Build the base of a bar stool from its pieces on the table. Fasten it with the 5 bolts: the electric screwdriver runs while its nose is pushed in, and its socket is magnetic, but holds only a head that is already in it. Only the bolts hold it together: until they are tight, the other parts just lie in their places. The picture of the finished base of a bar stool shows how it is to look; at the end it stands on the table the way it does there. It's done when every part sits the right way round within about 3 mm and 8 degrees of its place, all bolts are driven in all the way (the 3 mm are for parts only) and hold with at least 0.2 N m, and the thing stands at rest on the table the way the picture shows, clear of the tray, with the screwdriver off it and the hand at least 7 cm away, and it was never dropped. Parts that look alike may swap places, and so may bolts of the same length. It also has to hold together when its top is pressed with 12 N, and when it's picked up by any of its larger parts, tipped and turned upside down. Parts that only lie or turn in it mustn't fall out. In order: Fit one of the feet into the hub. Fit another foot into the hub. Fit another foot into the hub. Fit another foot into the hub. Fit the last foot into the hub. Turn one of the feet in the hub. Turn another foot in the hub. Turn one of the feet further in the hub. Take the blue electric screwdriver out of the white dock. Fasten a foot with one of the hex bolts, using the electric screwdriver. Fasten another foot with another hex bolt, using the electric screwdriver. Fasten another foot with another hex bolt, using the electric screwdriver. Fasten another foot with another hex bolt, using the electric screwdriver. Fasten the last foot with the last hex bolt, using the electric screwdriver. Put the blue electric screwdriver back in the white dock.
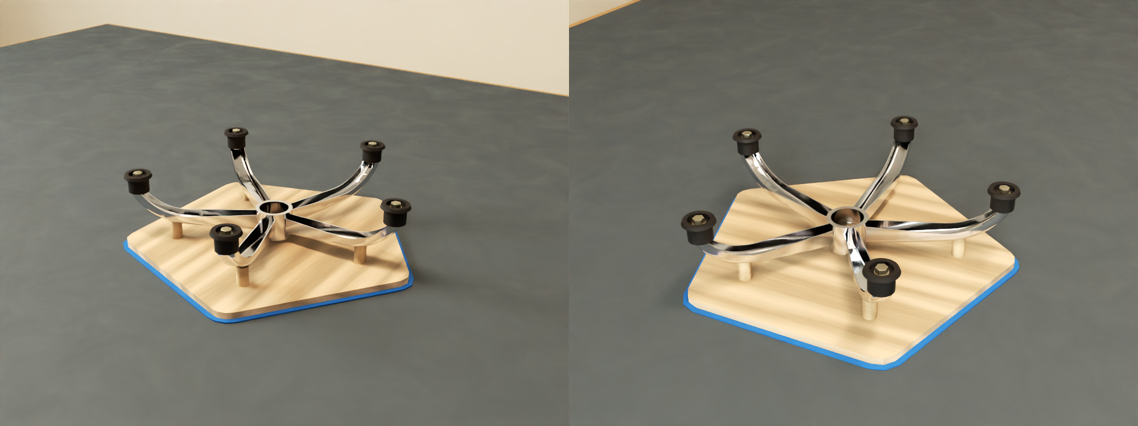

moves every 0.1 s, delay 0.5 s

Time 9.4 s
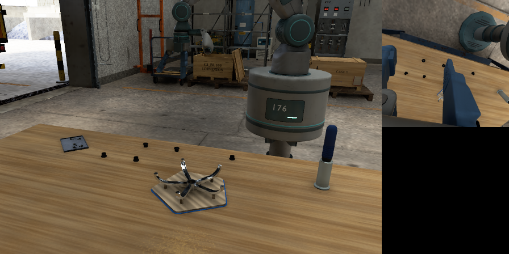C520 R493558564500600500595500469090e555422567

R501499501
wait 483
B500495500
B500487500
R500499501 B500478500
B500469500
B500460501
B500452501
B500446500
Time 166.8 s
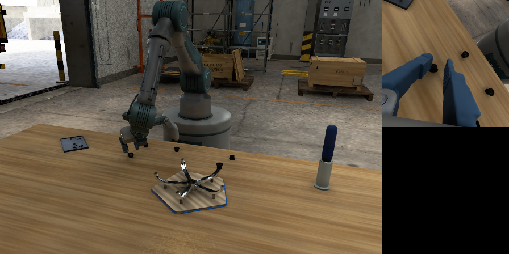C520 R449617519475570567589489545031e485498532

R500505501
R501502501
hold
hold
hold
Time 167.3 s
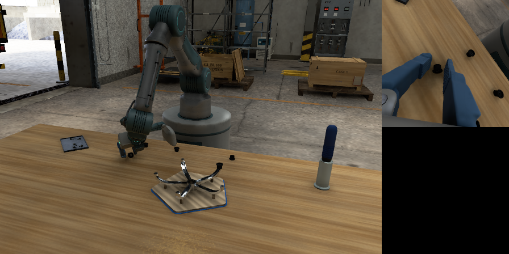C520 R447623519476570567589489543031e482501529

hold
R500499500500500500469
hold
hold
hold
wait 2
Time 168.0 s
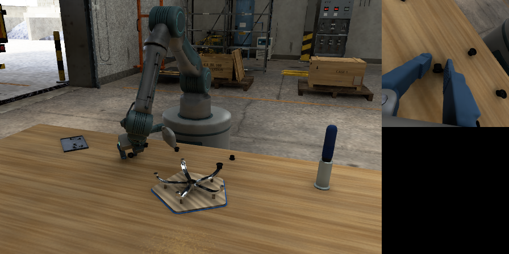C520 R447624519476570567590489543031e482502529

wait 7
R501498501
R501494500
R502490497499500499500
R506485489497500497500
R511483481495501494500
R517483472492502492500
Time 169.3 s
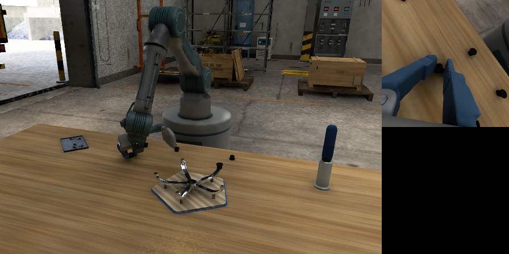C520 R447624519476570567590489543020e482502529

R520484466489502490500
R523486461488502488500
R525487458487502487500
R525488456486502487500
R526488455486503487500
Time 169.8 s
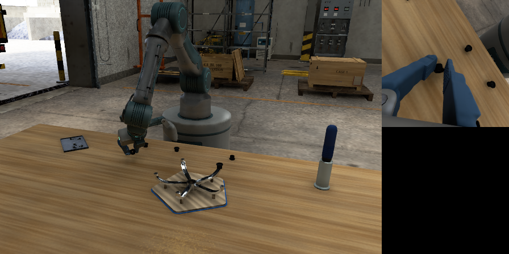C520 R451617510483577562589485543020e484498532

R526489455486503487500
R525490455486502487500
R524491456486502487500
R524493456486503487500
R525494455486503487500
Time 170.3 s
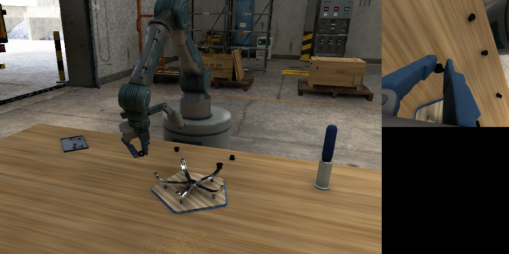C520 R464610487504591542586476544020e486496533

R526496454486503487500
R526499454486503487500
R525499455485503487500
R525498457485503487500
R523498459486502487500
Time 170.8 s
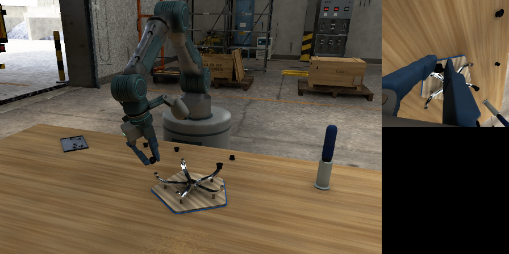C520 R476606465524595521582468548020e486498531

R521500464488502489500
R518503470491502491500
R512503480493502494500
R506503489496501496500
R502501496498501498500
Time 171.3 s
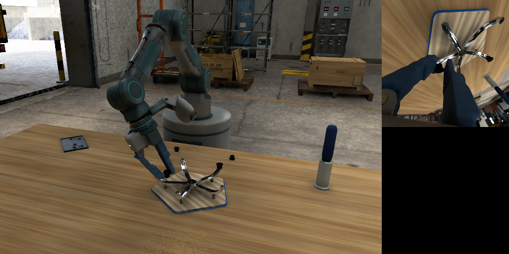C520 R491605439548587495575462554020e485507524

hold
hold
hold
hold
hold
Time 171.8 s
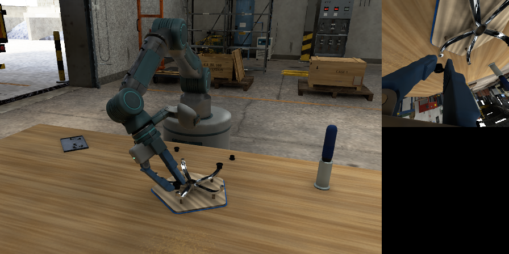C520 R497606429557581486572460557020e484512521

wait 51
R501499502
R501500503499500500500
R500501505498500499500
R500503507498500498500
R501504507498500498500
R500505506498500498500
R499504505
R499503503
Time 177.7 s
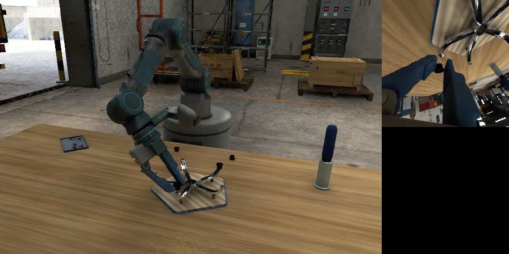C520 R497607429557581485572460557020e484511521

hold
R501500501
hold
hold
hold
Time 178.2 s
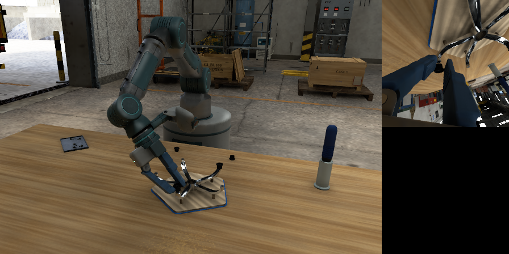C520 R497610432559578482571460558020e483510522

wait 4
R500500501
R501501501
R501502502
R501502502
R500502501
R500501501
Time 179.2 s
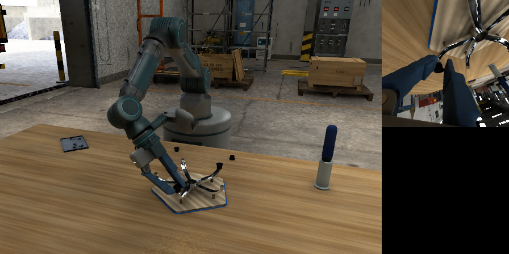C520 R497610432559579482571460558020e483511522

R500501501
R500502501
hold
R500501501
R500501502
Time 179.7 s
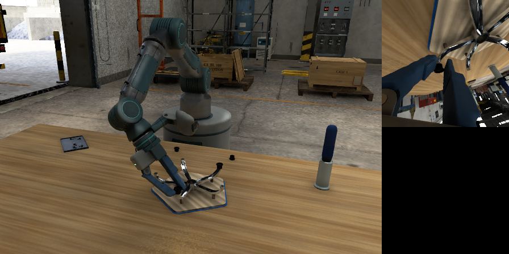C520 R497612432559579482571460558020e483511521

R500501502
R500501501
R500502501499500500500
R500502501498500500500
hold
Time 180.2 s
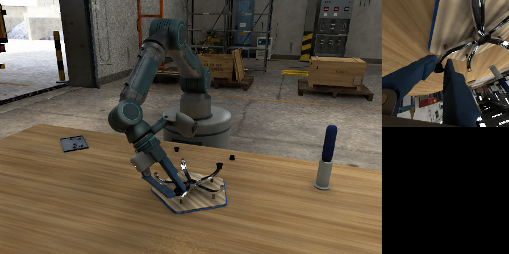C520 R497613432559579482571460558020e483512521

R500503501499500501500
R500503501499500501500
R500503501499500501500
R501503501499500500500
R501503501499500500500
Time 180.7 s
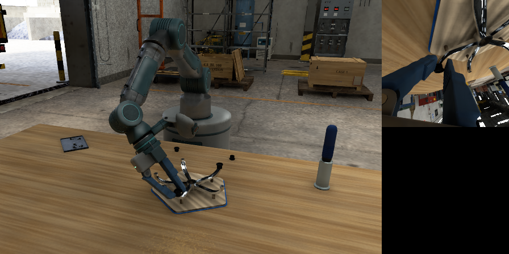C520 R497614432559578480571461559020e483512521

hold
R501503502500500501500
hold
hold
hold
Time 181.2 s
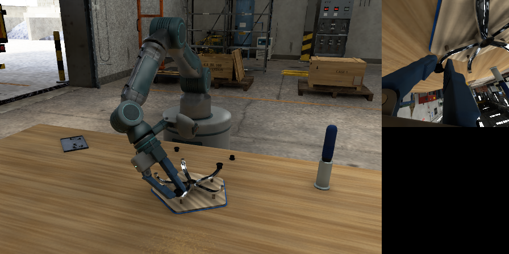C520 R497614432559578478571463560020e483511522

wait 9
R501502502
R500500502501500500518
hold
hold
hold
R500499501
hold
R501499501
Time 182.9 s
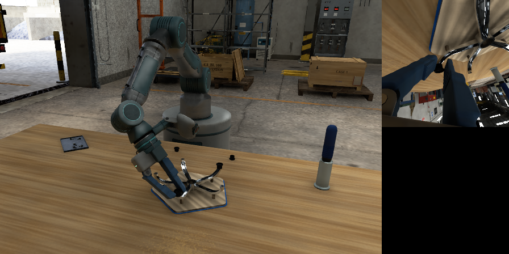C520 R497614432559578477571464561020e483510522

R502499502
R502498502
R502497502
hold
hold
hold
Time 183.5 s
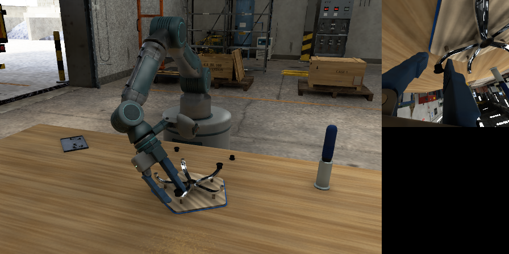C520 R497614432559578478571464560038e483510522

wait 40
R500496501
R500492501500500500510
R500485501
R501480502500500501500
R504479507501499503500
R507481512502497505500
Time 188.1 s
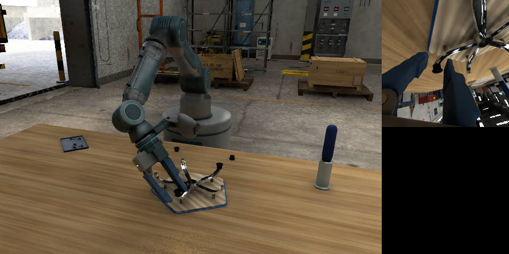C520 R498614433559578478571464560038e483510522

R508485517503496507500
R510490522504495510500
R513493527506493513500
R514495530507493515500
R514495531507493515500
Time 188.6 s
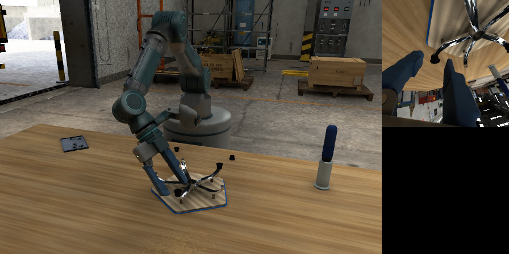C520 R498607434557579478571465561048e485505525

R513495531507492515500
R513496531507492515500
R514498531507492515500
R515499531507492515500
R515500530507492515500
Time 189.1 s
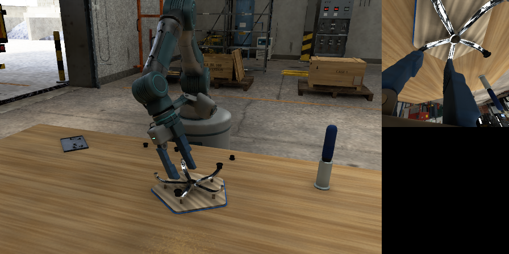C520 R504602446541591490571474565048e494495532

R515500530507493515500
R515500531507493515500
R515501532507492515500
R516502532507492515500
R516503531507493515500
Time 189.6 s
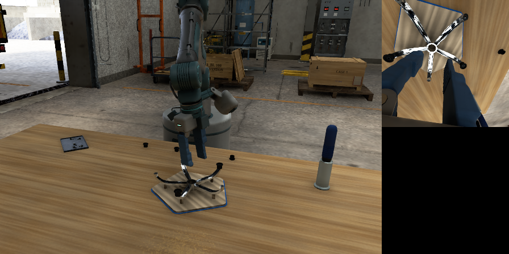C520 R512601462515599506567486572048e506487539

R515503530507493515500
R514505530507493515500
R514506530506493515500
R514507530507493515500
R515508529507493514500
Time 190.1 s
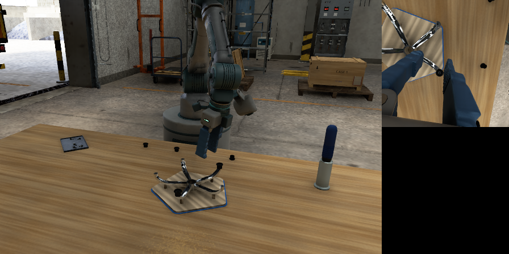C520 R520602478485597518559495580048e518484543

R516510530507493514500
R516511532507493515500
R515510531507493515500
R513510528506493514500
R511510524505494512500
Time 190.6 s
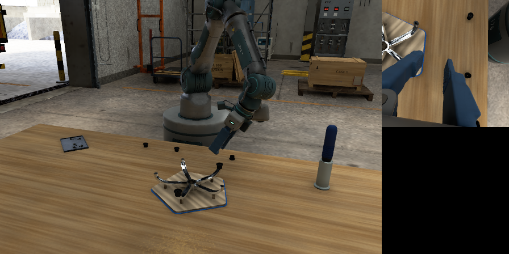C520 R529605493455586525549500587048e532487544

R509509520505495510500
R506508514504497506500
R503506509502499503500
R501503505
R500500502500500501500
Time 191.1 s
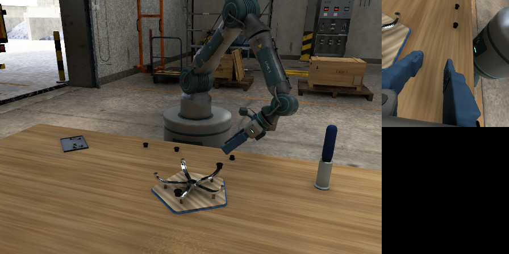C520 R537611509431567526536501593048e549495543

R500499501
hold
hold
hold
hold
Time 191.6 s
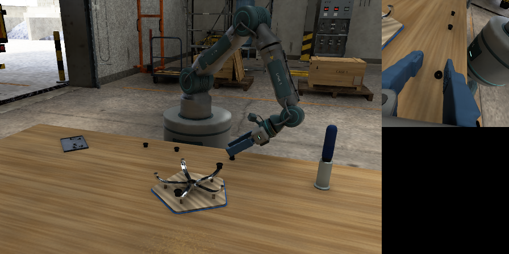C520 R540616515422558525531500595048e557501542

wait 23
R499499501500500499479
R499500501
R499502502500500500500
R498507502
R497510502
R497511502
R499510503
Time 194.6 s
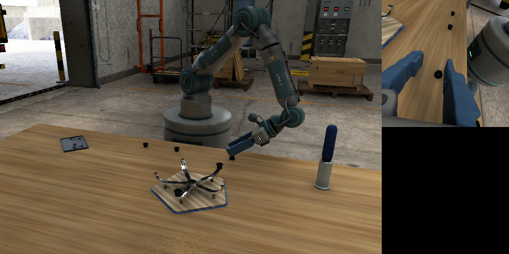C520 R541616515422557525531500595048e557501542

R499508502
R499504502
R499501501
hold
hold
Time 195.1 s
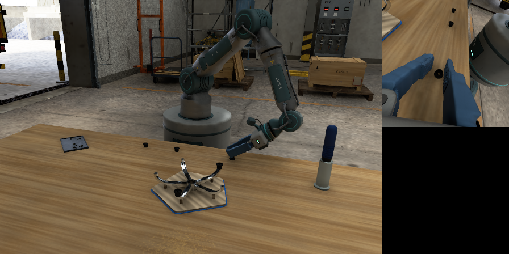C520 R540620516422557525531500595027e558503540

hold
R500499501500500499488
hold
hold
hold
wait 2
